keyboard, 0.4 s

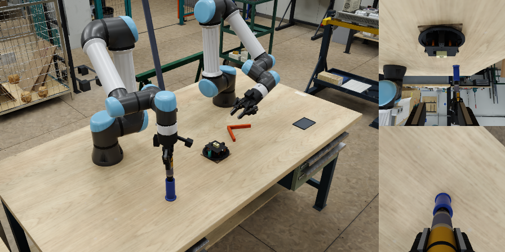R -80 883 1175, 1 100 1, -12 1 -99, 30. L 234 885 1573, -69 40 -60, 66 1 -75, 40. Camera 1067, 0 52 85, 100 0 0

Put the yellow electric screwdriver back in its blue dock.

R> f10 x30
